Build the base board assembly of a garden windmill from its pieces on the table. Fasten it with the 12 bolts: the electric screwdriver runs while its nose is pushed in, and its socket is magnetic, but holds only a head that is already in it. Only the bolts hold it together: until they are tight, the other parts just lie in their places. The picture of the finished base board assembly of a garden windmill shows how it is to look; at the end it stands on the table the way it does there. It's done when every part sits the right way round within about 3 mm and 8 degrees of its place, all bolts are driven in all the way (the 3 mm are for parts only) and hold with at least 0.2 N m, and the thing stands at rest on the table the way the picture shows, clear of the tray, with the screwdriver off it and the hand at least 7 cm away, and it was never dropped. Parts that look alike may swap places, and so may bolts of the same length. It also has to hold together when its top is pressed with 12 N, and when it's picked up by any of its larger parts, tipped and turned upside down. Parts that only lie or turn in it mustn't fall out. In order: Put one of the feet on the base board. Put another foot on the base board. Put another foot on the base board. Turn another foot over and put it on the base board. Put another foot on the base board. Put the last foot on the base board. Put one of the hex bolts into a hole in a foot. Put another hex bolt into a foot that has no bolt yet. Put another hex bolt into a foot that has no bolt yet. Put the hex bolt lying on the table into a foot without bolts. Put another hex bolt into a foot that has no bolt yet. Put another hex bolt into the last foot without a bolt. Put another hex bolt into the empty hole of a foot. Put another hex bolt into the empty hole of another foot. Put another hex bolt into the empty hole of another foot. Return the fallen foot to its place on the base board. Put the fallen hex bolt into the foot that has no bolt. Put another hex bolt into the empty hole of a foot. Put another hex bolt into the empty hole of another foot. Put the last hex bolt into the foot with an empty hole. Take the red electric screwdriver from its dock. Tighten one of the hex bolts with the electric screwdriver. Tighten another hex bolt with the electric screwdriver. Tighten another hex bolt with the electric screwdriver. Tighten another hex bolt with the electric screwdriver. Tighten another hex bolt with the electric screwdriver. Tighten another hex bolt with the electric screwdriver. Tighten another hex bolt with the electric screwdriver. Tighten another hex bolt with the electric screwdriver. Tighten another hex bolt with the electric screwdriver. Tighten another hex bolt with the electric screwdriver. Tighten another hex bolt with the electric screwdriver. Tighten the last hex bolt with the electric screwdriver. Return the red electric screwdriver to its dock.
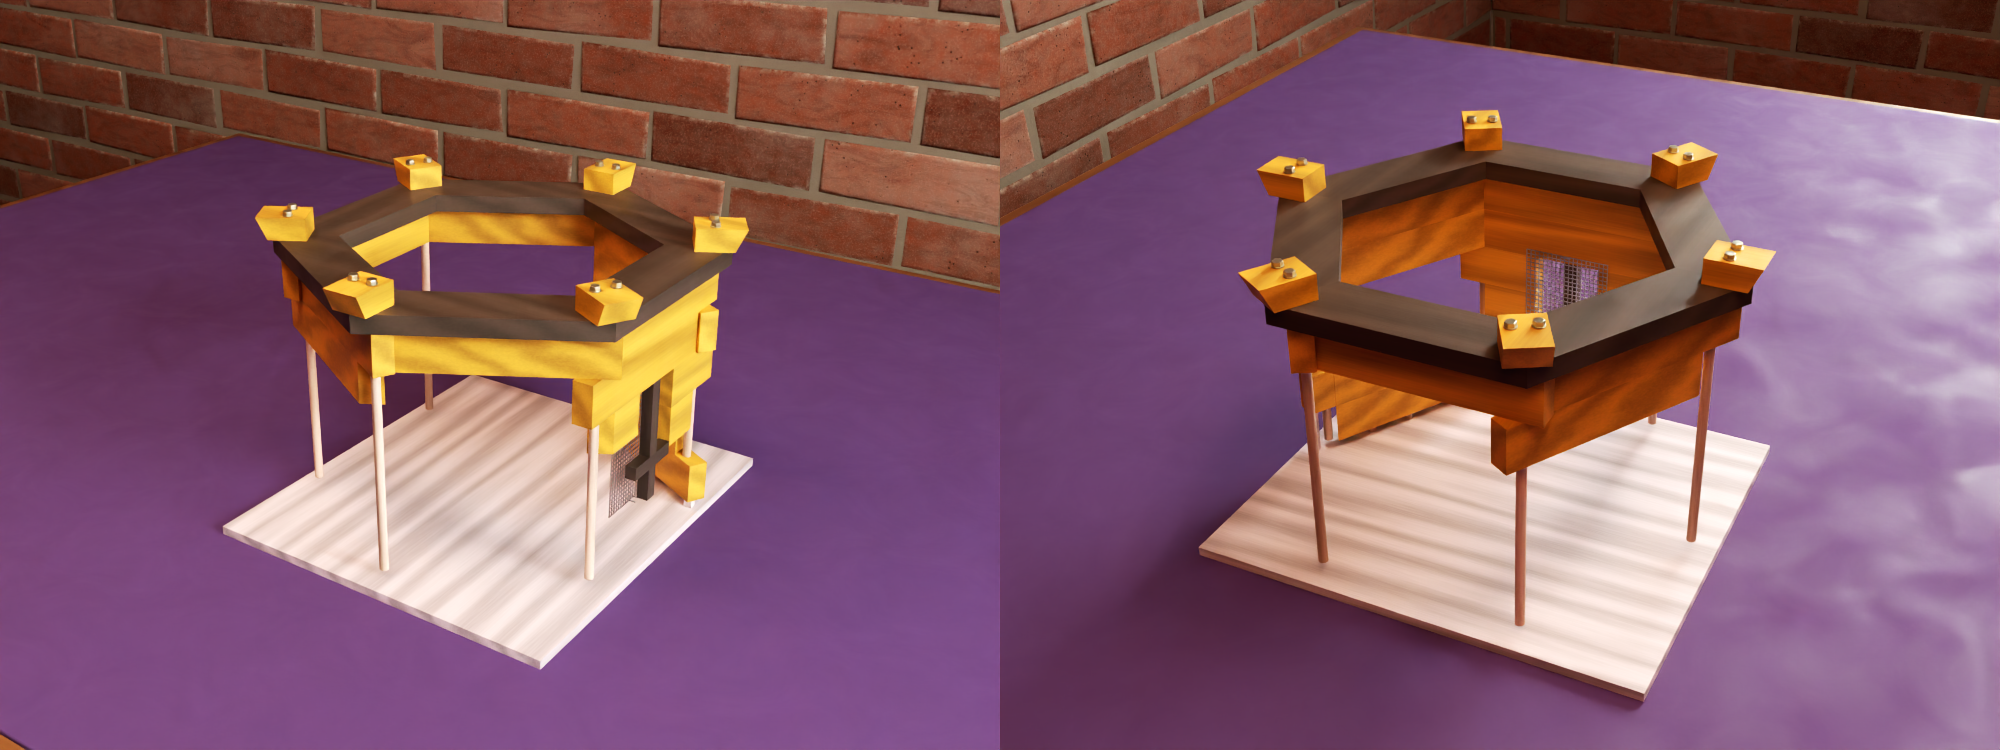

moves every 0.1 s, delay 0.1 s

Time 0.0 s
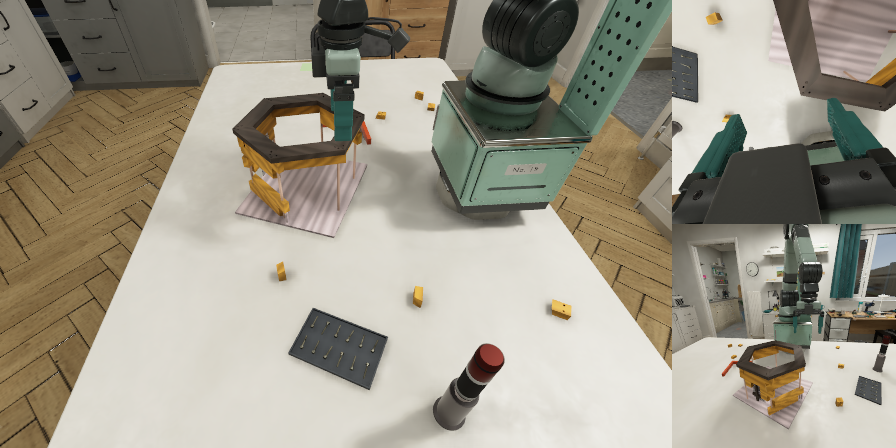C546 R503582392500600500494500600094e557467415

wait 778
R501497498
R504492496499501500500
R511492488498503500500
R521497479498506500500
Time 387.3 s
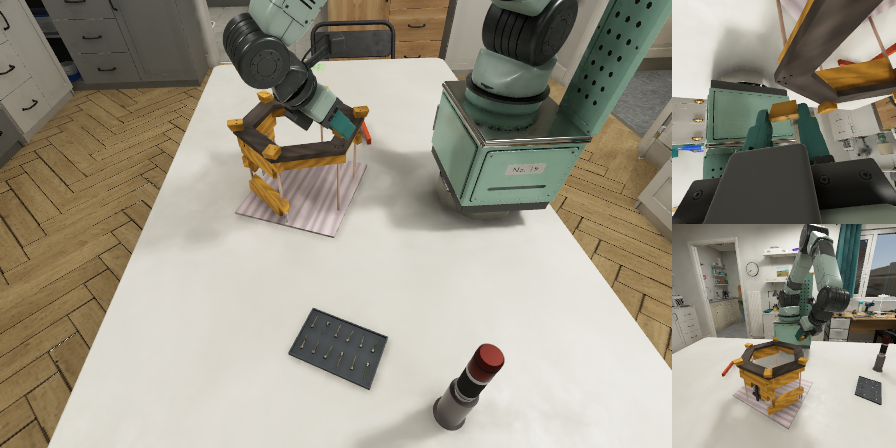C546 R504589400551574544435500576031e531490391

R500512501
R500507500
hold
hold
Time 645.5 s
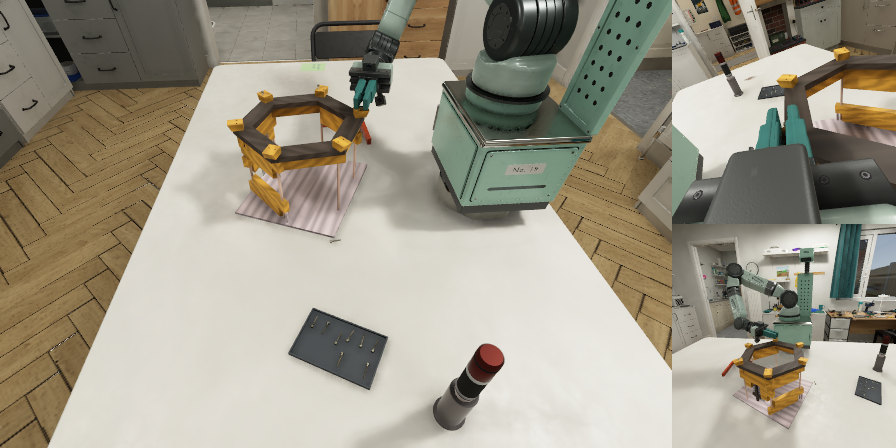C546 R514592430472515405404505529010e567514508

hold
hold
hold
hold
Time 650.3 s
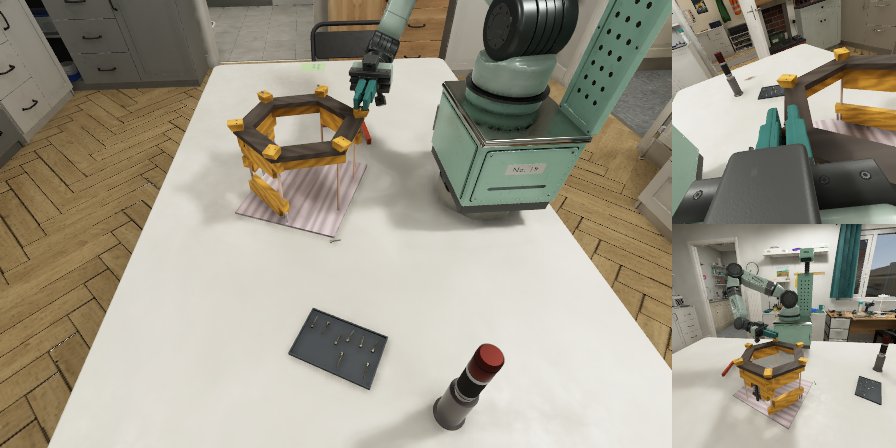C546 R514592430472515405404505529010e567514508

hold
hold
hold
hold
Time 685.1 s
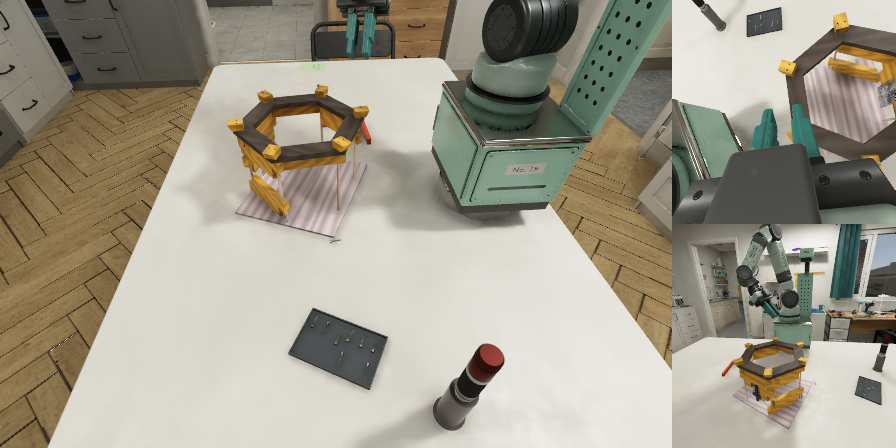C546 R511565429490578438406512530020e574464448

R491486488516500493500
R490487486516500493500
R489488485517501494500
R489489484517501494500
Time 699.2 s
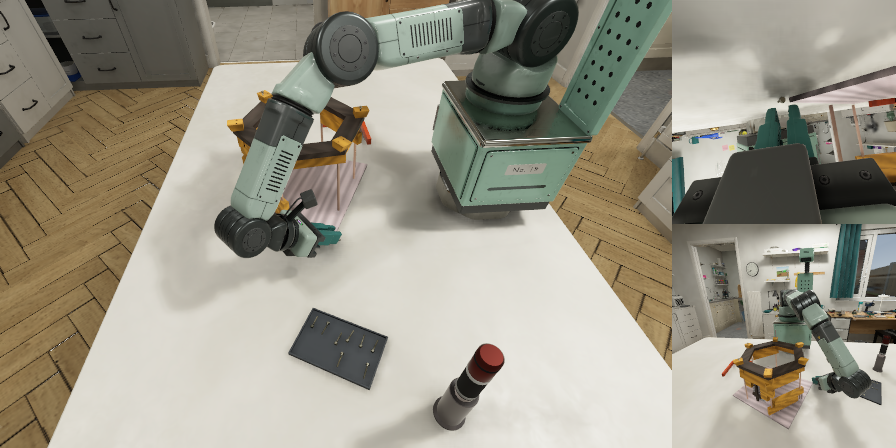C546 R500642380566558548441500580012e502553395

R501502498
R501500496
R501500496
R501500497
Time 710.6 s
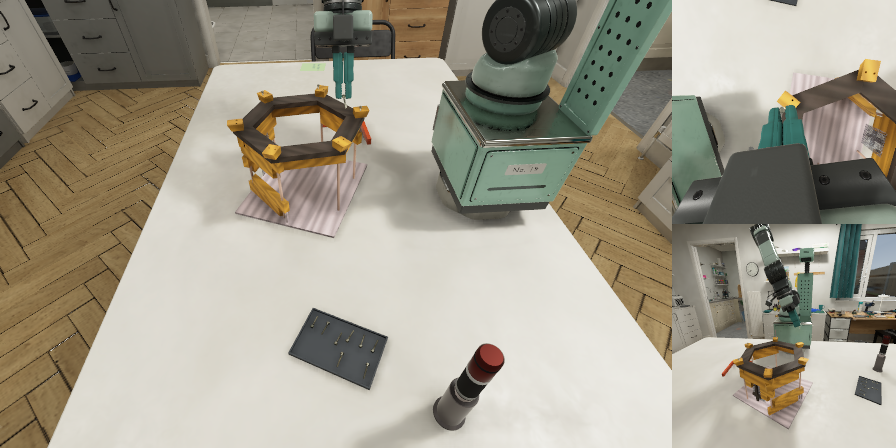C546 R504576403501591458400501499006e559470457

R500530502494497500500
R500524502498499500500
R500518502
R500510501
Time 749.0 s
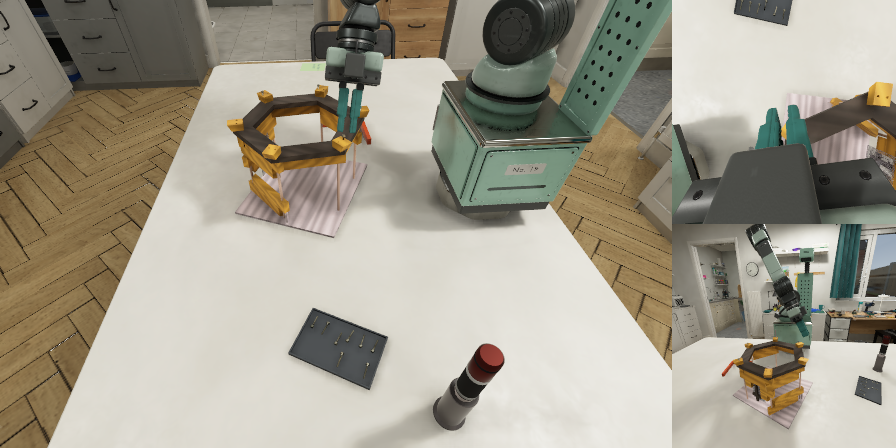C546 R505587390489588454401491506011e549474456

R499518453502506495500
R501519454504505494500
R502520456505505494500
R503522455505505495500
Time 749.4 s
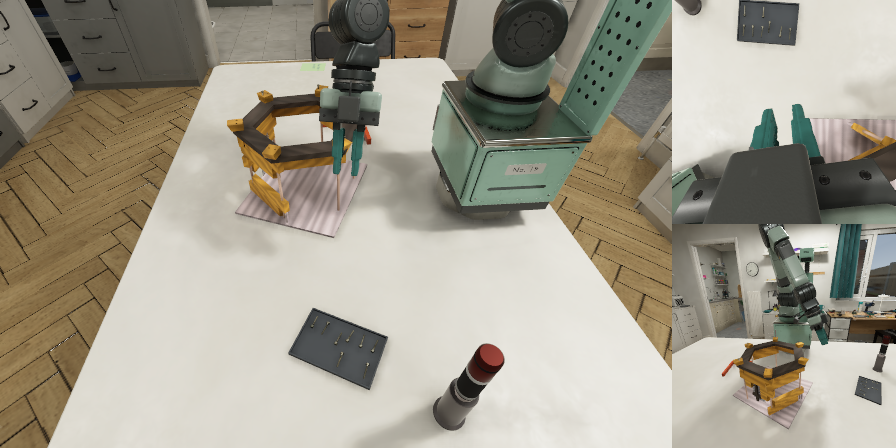C546 R505595370493591459401500516020e537476434

R505523455506504496500
R507526456507504496500
R507528459508505496500
R507529460509504496500
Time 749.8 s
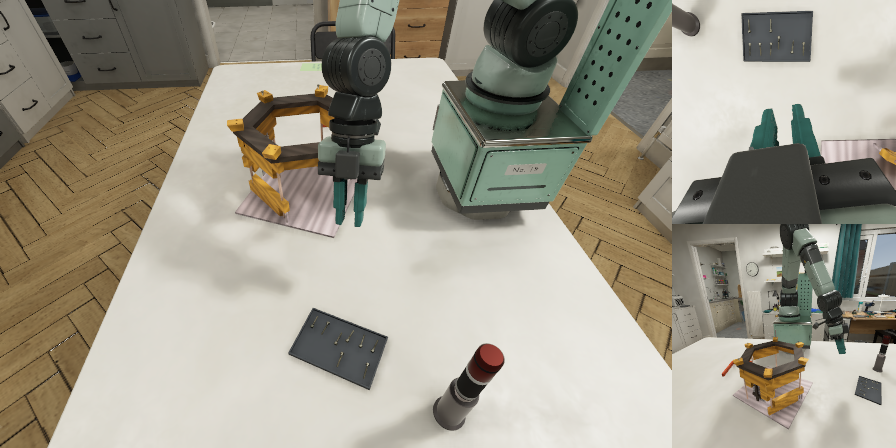C546 R507607348498595469403506524020e531485402

R507530459510504496500
R506532462511504498500
R506534464512504499500
R506534468512503499500
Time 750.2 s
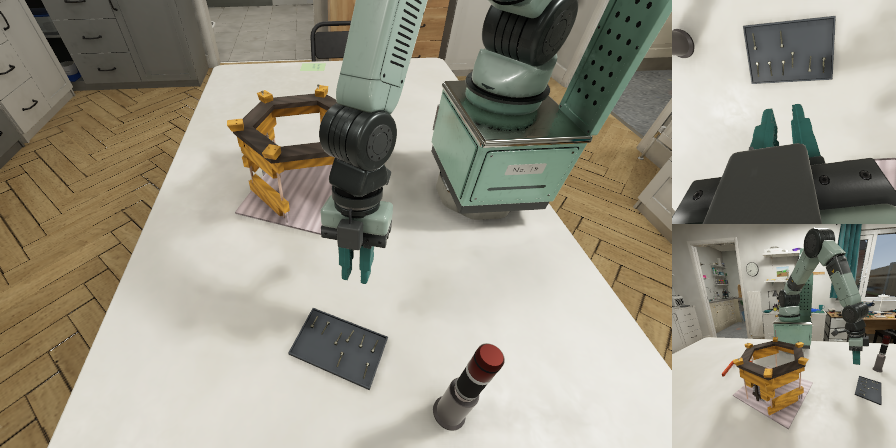C546 R509619333502598482405507530020e533494382

R504534473511503500500
R503532479510503501500
R501528485509502501500
R500521492506501501500
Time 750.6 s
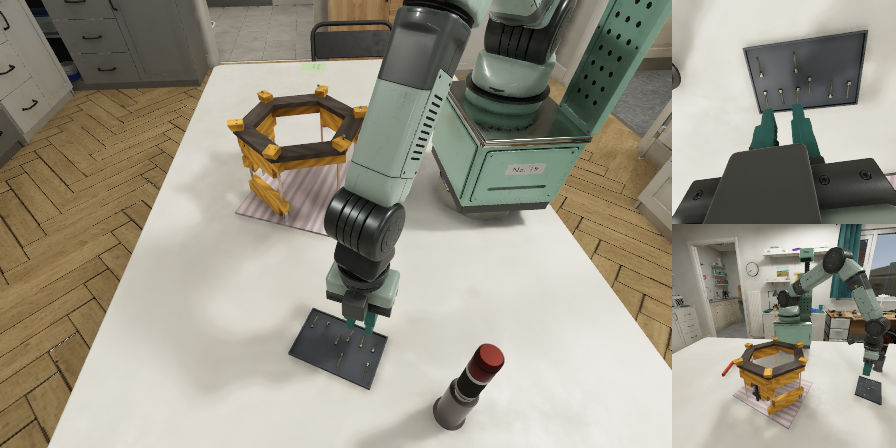C546 R511634320502600499407503536020e538511362

R501516496502500500500
R500510499
hold
hold
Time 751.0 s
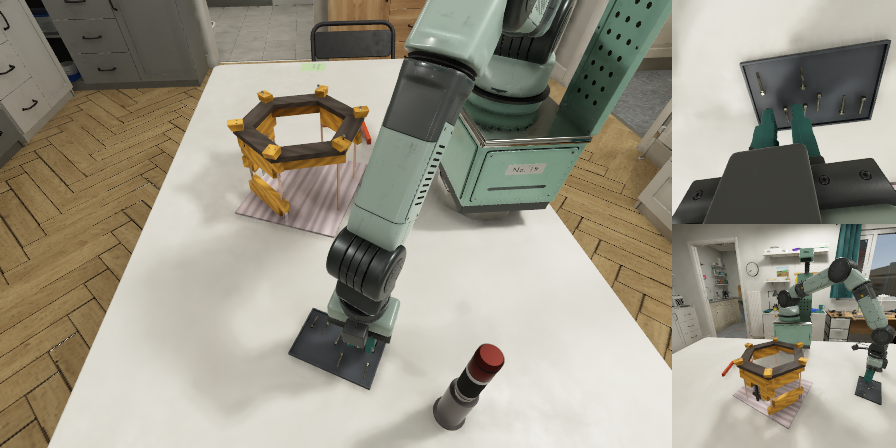C546 R511641318502600505407500537020e539519357

R500500500
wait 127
R500500500500500500491
R500502500
R499505500500499500500
R499508499
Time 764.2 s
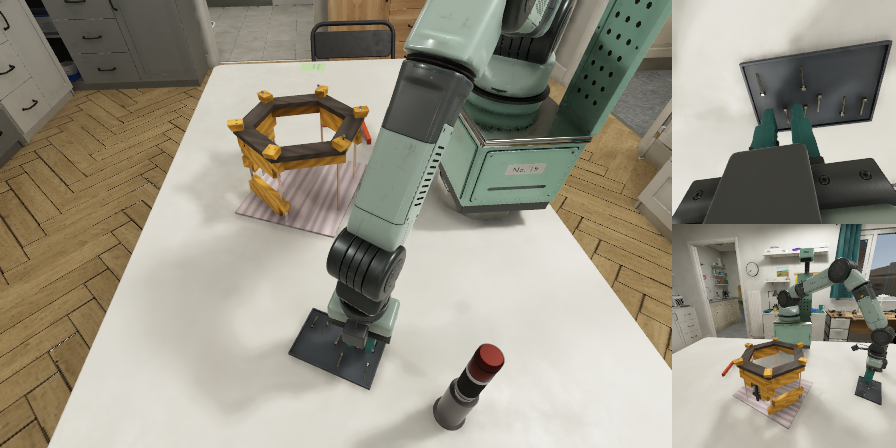C546 R511642318502600504407501536013e539519357

R499508499500499500500
R499507499
R499506499
R500504500
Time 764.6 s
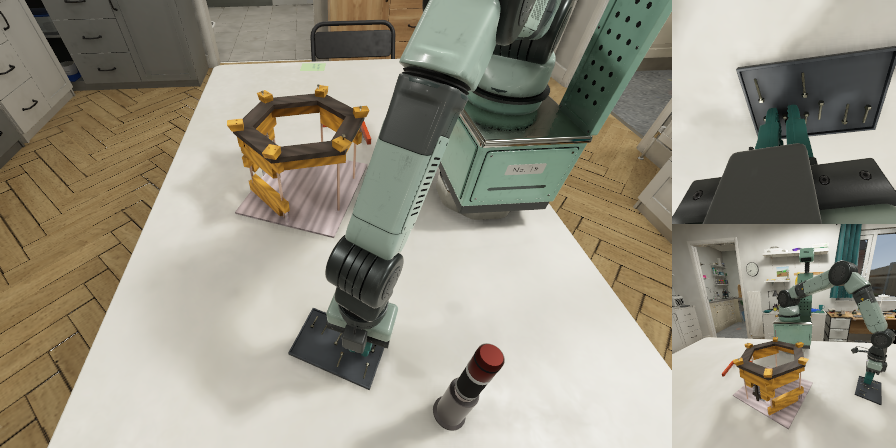C546 R510645318502600505406501535011e538522356

hold
hold
R500500500500500500489
hold
hold
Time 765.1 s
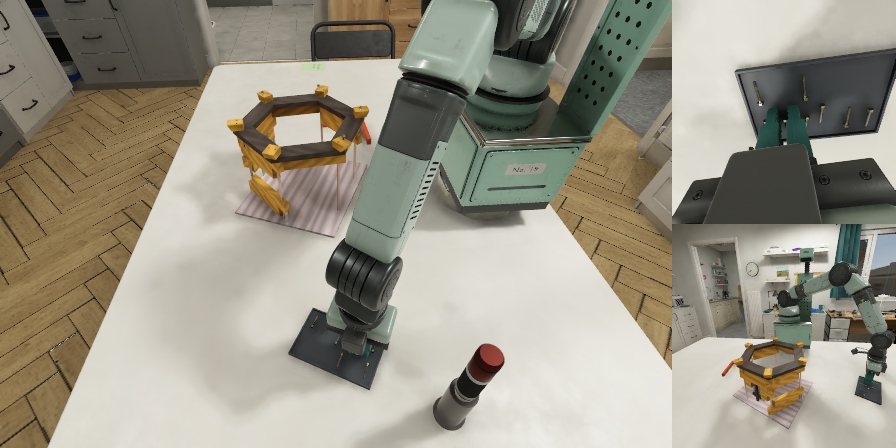C546 R510646318502600504406501535011e538523356

hold
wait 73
R500498500
R501491500
R500482500
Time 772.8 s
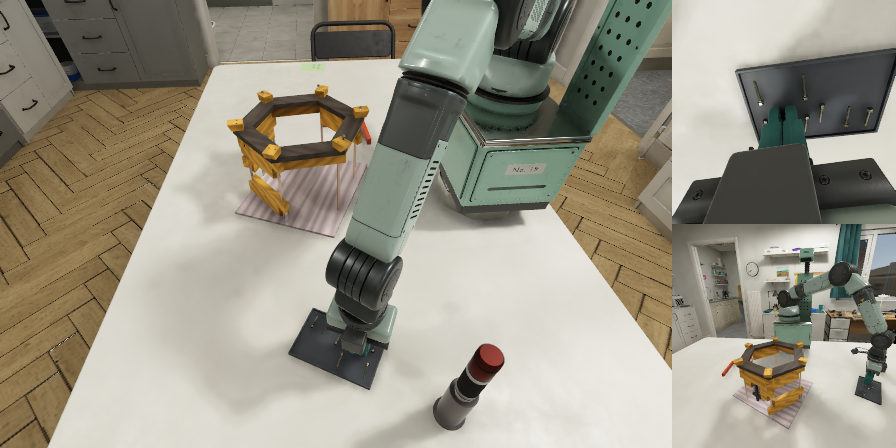C546 R510645318502600504406501535006e538523356

R499471501
R498462503501502501500
R497455505502507503500
R496452507502511506500
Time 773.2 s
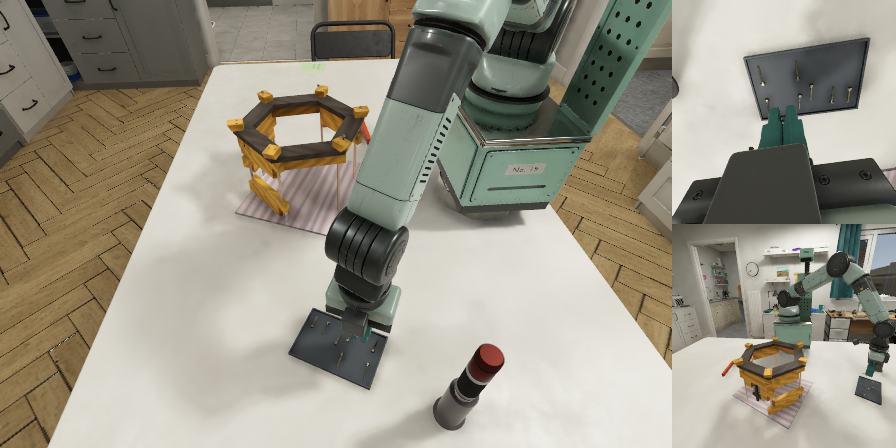C546 R509629319500600505408498540006e542510360

R495451509502514507500e528466506
R494453511503515507500
R492456513503516508500
R492461514503516509500
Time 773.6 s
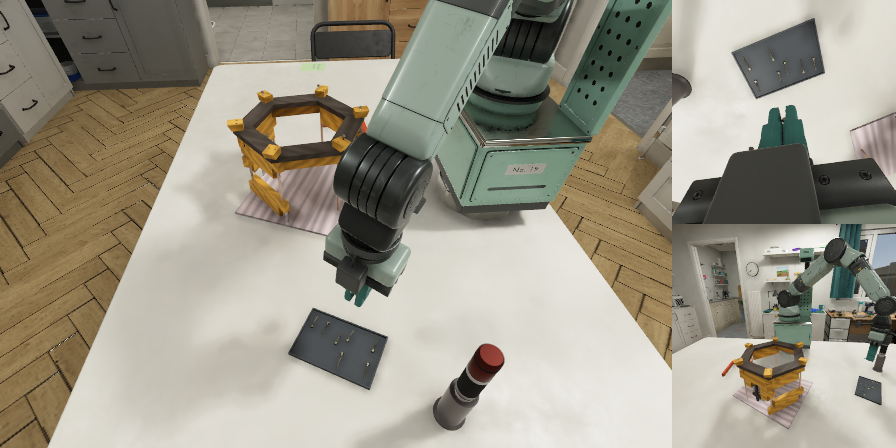C546 R507610323492599509418488556006e551499362

R492463516503515509500
R492466517503515509500
R491469518502516509500
R491472517502515509500
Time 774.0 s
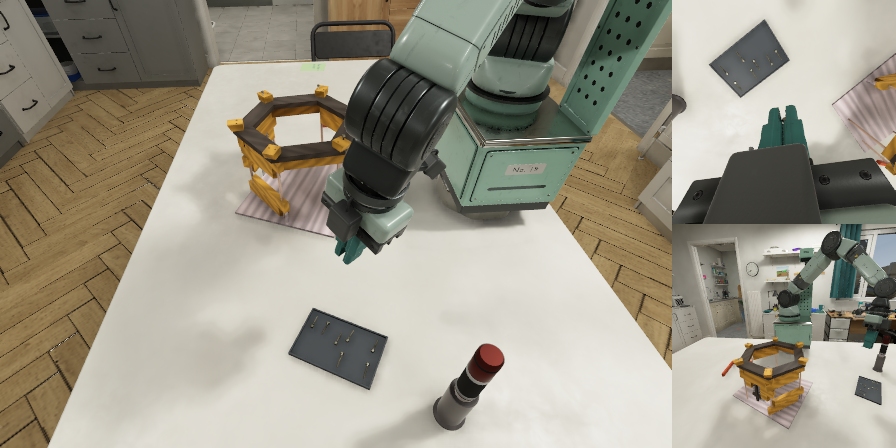C546 R504594330482597516436476573006e561490366

R491472518502515510500
R491474519502514510500
R490477520501514510500
R489479520501515511500
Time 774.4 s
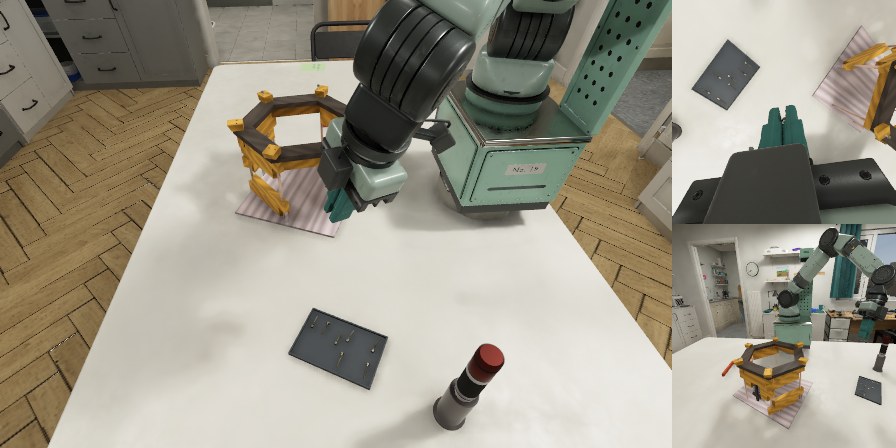C546 R500582338472593523458467584006e568484369

R490480520502514511500
R490481520502514511500
R489482519501514512500
R489483519501513512500
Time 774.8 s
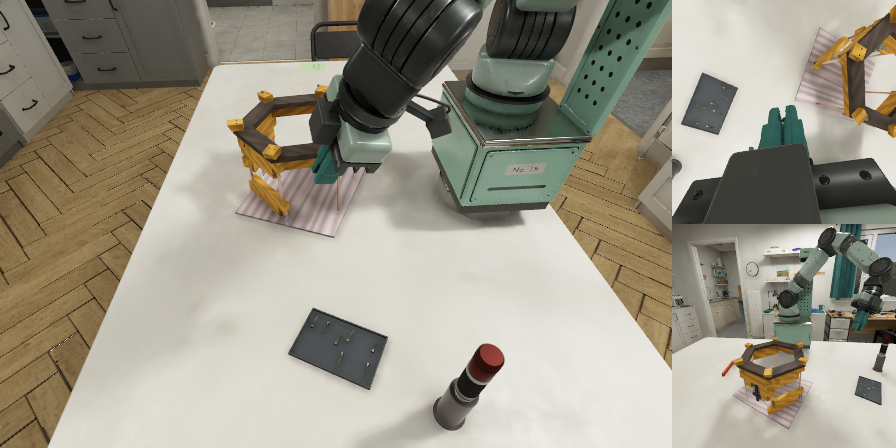C546 R495574348463587532484460590006e573482370

R489485521501513512500
R489486523501513512500
R489487522501513512500
R489488521501512513500
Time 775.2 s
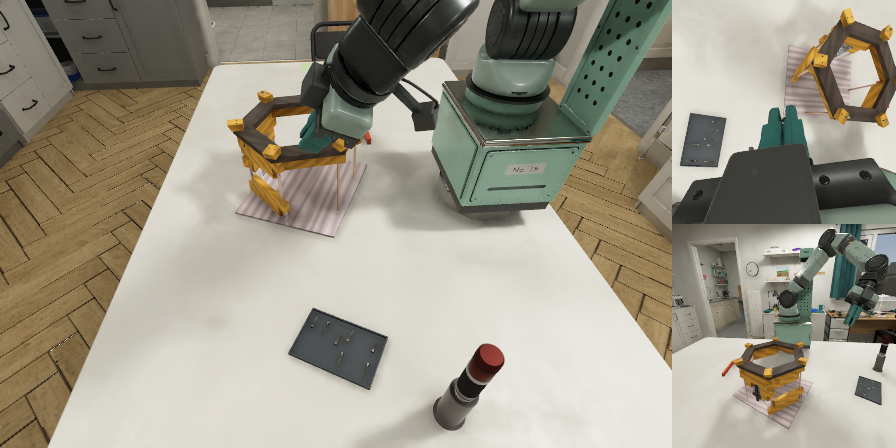C546 R490567357455579541510458590006e578482369

R488490521501512513500
R487492521501512513500
R487493521502511514500
R487494521502511514500
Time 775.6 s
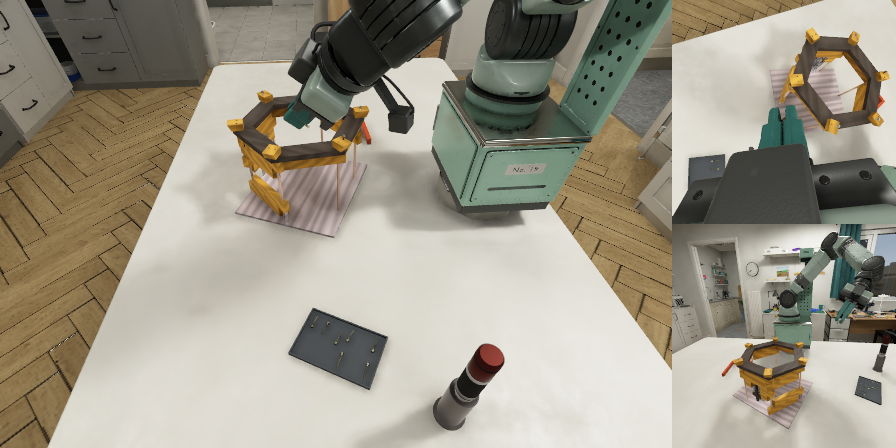C546 R485563366449569552534461586006e581485366

R486496522501511514500e506520481
R486498522501510515500
R486499522502509515500
R487501522503509515500
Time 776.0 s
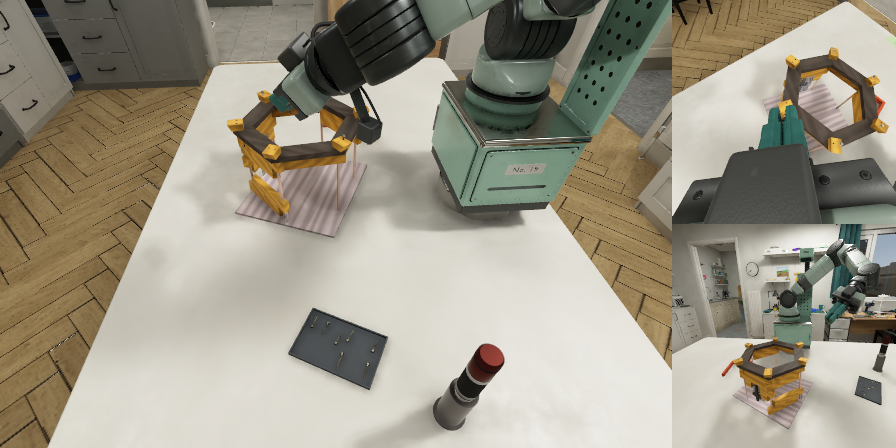C546 R479562376444556562555470578006e584493357

R487504523503510516500
R487507521502509516500
R487511520503508516500
R488515518503507515500
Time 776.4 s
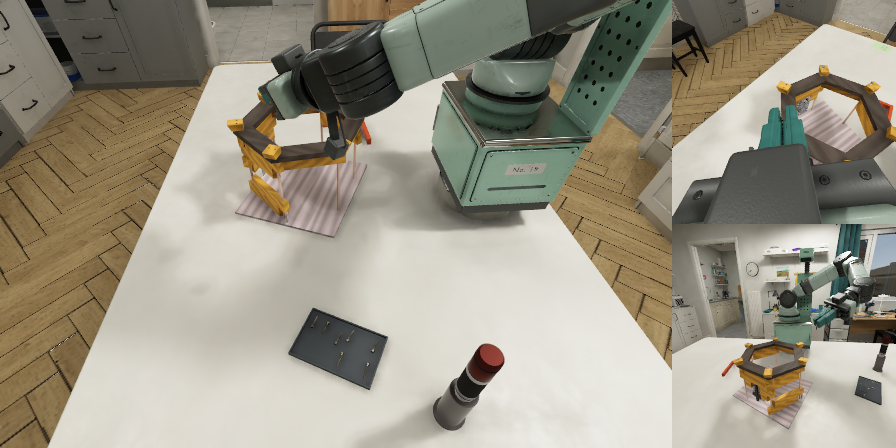C546 R473564386443540572572482567006e582507348

R489520518504507515500
R491524516504507515500
R492530512504506515500
R495532508503504512500
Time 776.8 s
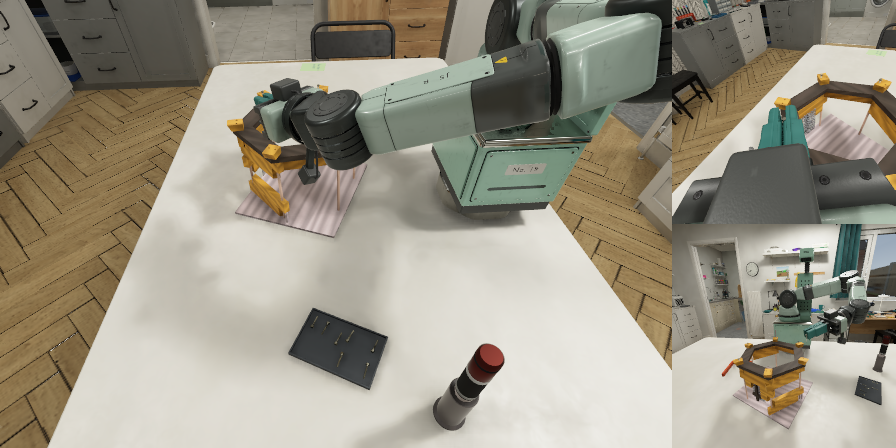C546 R469573393444522580581496558006e578529339

R498530505502502506500
R499527502
R500519501
R500511500
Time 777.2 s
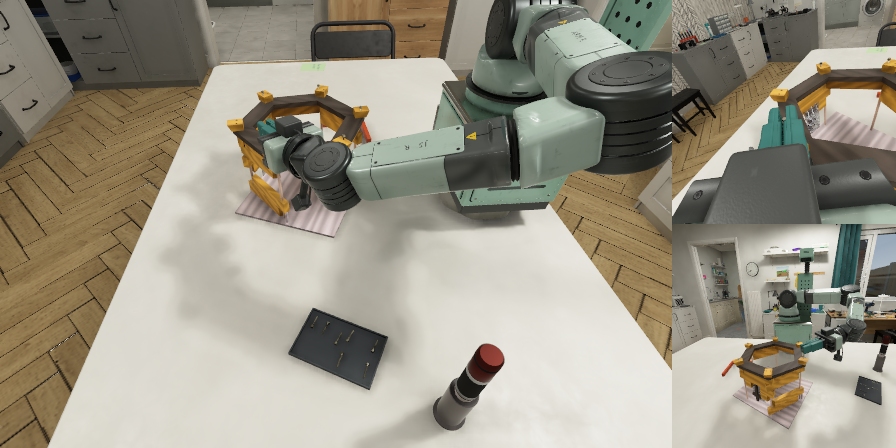C546 R468586395445515582583501556006e576549336

R500505500
hold
hold
hold
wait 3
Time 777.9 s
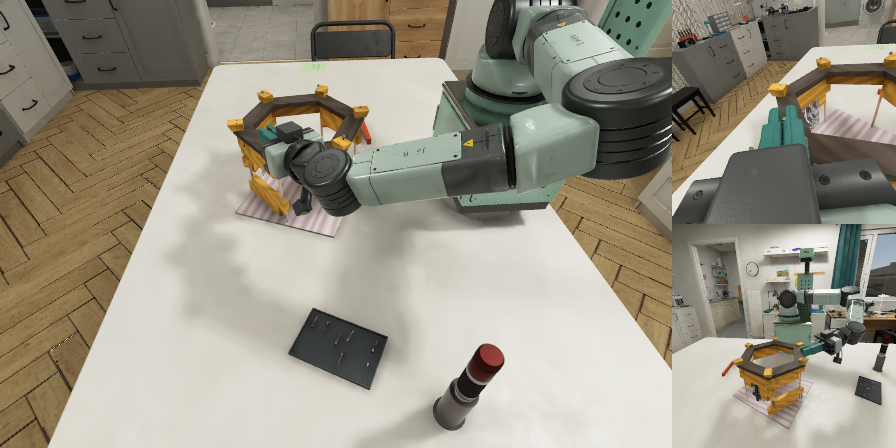C546 R468588395445515582583501556006e575549336

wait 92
R500501501
hold
R500502501
hold
R500502500
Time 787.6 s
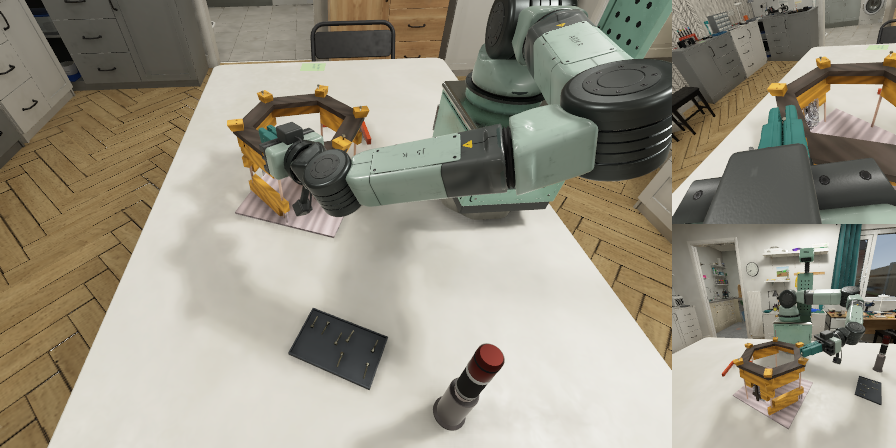C546 R468588396445515582583501556006e575550336

hold
R500501500
R500501500
hold
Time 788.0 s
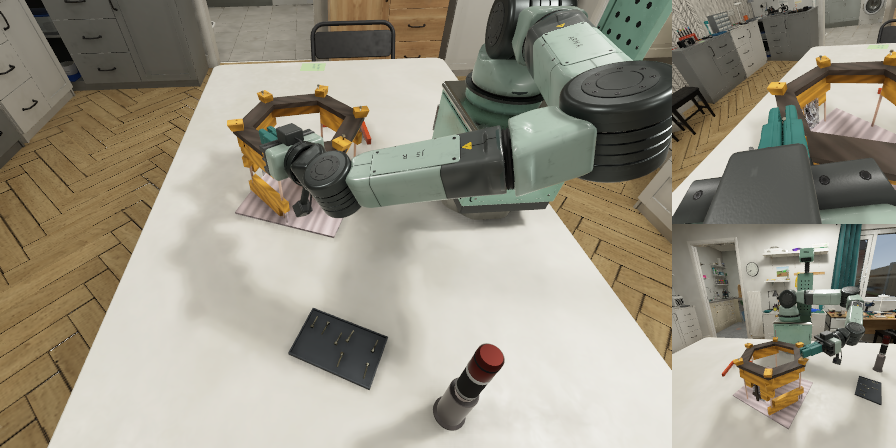C546 R468589396445515582583501556006e575550336

R500501500
R500501500
R500502500
hold
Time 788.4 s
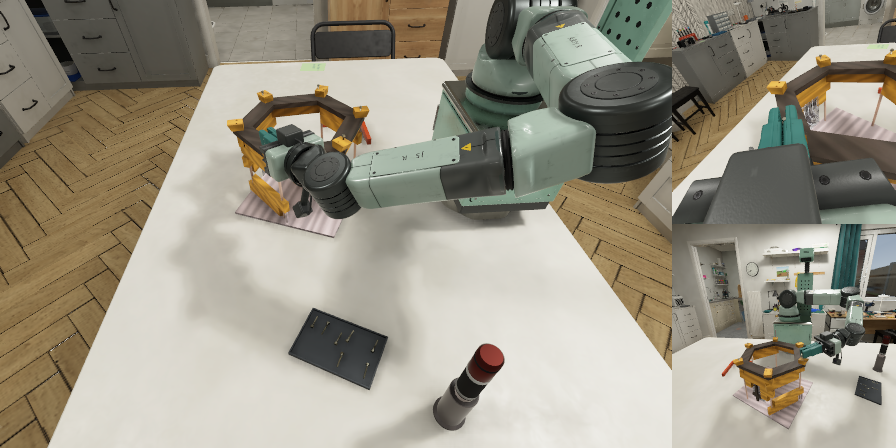C546 R468589396445515582583501556006e575550336

R500501500
R500502500
R500503500
R500503500
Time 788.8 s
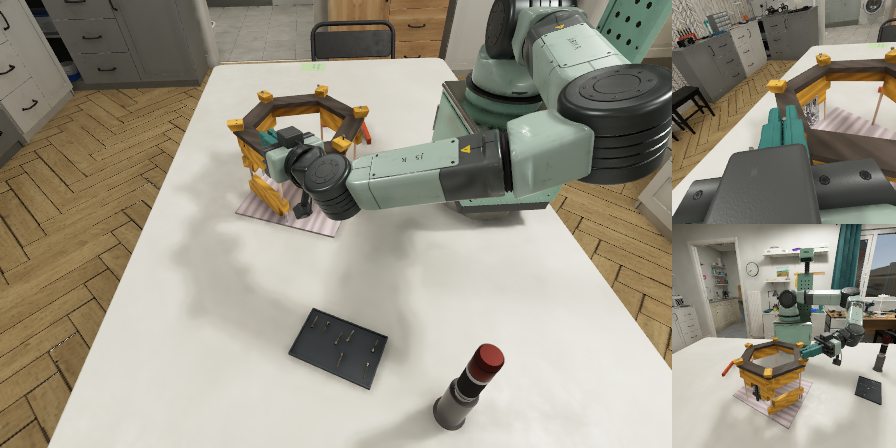C546 R468590396445515582583501556006e575551336

R500504500
R500504500
hold
R500501500
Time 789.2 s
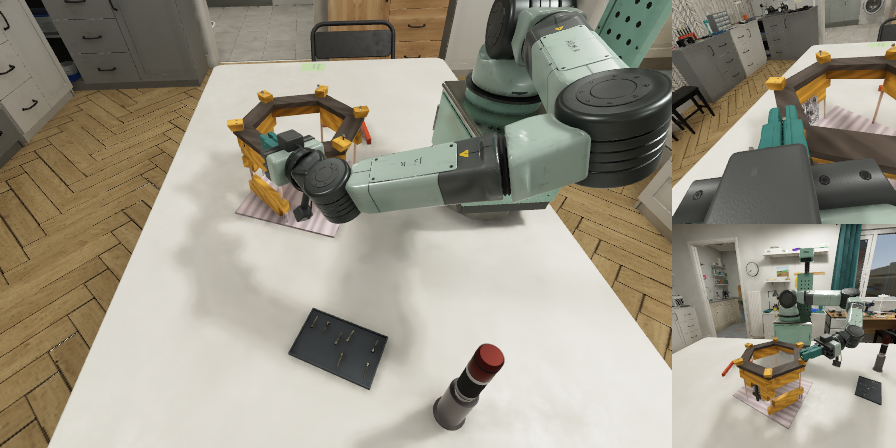C546 R468592396445515582583501556006e575552336

hold
hold
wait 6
R500500500500500500515
R500500500500500500504
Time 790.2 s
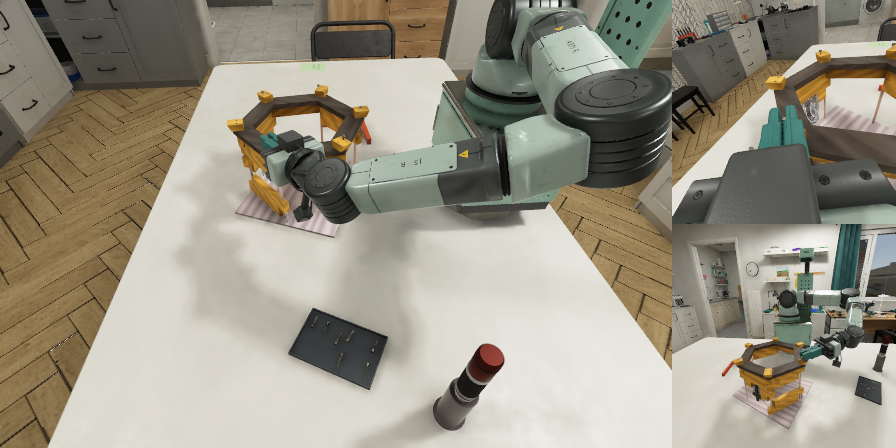C546 R468592396445515582583501556006e575552336

hold
hold
hold
hold
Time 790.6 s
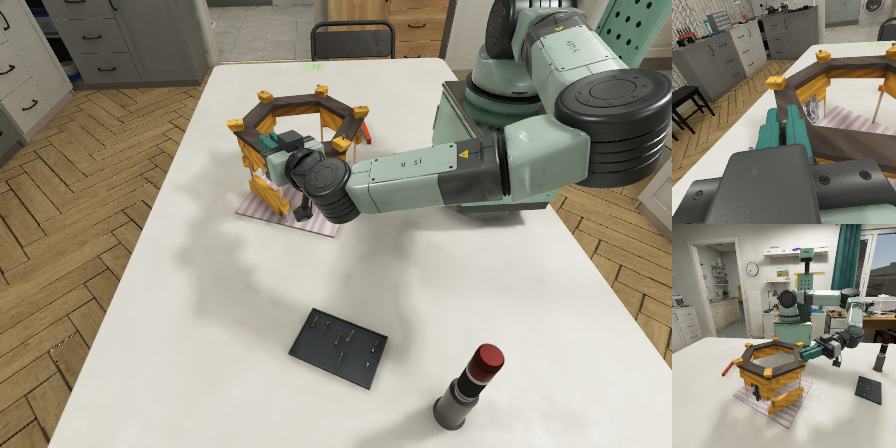C546 R468592396445515582583501556010e575552336

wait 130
R502498498
R505493494
R507490490499500498500
R509492487498498494500
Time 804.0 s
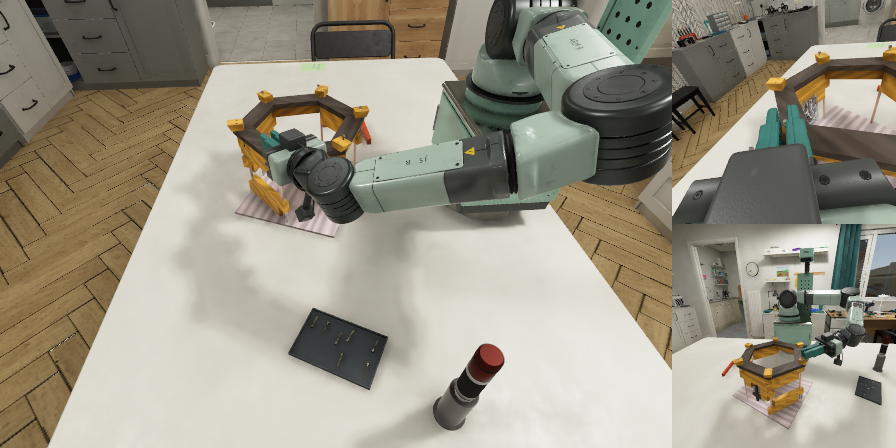C546 R469590394445515582583501556010e576551336

R511495484498497490500
R512499482498496486500
R513501480497495484500
R513504479497495483500
